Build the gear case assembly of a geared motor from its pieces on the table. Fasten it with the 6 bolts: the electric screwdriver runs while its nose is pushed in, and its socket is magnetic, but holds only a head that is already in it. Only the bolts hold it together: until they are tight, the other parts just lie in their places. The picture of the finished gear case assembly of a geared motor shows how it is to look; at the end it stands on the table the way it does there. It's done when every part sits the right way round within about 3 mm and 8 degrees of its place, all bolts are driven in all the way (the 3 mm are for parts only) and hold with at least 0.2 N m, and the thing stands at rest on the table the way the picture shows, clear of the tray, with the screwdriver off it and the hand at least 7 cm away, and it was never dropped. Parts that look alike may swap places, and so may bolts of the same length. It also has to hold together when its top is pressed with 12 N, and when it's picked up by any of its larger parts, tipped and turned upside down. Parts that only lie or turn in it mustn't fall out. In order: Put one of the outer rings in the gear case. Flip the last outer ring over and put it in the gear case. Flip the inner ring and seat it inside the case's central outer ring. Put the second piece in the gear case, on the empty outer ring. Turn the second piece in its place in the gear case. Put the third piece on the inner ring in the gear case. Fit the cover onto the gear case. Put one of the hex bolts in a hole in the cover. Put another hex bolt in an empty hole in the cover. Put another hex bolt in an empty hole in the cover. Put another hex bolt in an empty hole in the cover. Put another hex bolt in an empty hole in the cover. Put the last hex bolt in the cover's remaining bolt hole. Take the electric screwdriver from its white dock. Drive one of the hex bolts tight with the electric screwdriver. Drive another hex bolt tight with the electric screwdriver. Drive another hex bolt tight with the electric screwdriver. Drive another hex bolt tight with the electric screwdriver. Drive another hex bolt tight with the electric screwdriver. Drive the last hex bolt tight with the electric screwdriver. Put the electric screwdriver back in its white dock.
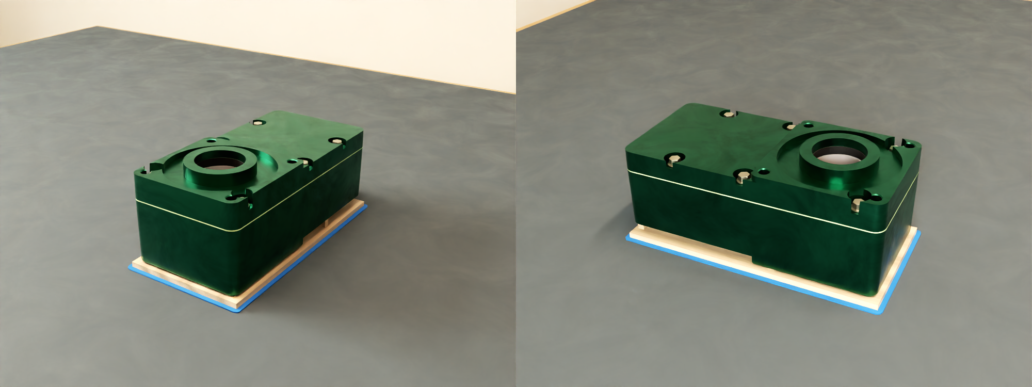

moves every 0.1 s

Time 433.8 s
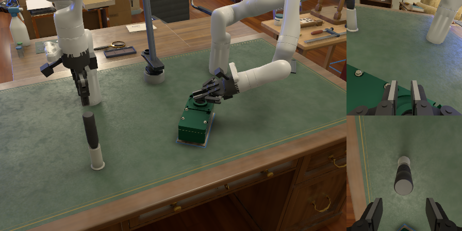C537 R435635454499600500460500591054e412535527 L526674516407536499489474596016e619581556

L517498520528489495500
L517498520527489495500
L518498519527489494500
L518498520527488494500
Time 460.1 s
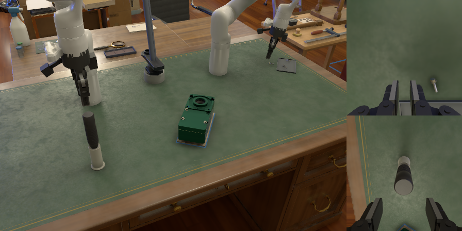C537 R435635454499600500460500591054e412535527 L625690635486599496530508595013e617557583

L511500523505476489500
L508500517504484492500
L505500510502490495500
L502500505501495497500
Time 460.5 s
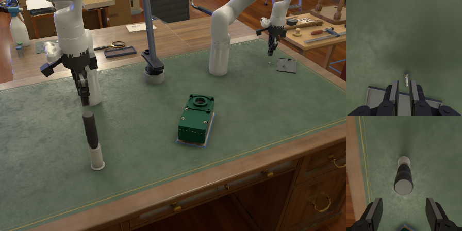C537 R435635454499600500460500591054e412535527 L629691642498600499505501600014e618556587

L501500502501498499504
hold
L500500499500501500500
hold
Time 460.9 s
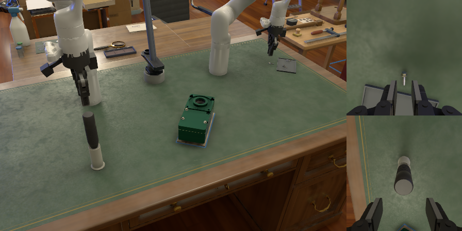C537 R435635454499600500460500591054e413535527 L629691643499600500504500600017e617556587

L500500500
L500500500500500500497
hold
hold
